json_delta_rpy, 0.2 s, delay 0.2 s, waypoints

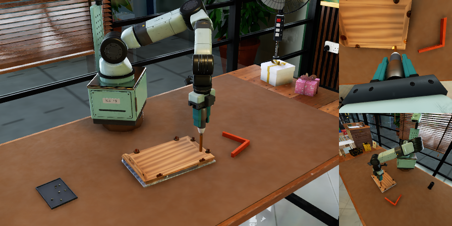R 396 -302 189, -1 0 -100, 61 79 0, 37. Camera 485 -1601 875, -14 88 -45, 99 15 -2

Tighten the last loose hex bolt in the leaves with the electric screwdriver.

{"arm": {"position": {"x": 16.9, "y": -3.2, "z": -18.1}, "rotation": {"roll": 0.0, "pitch": 0.0, "yaw": -3.0}, "grip": 0.00}}
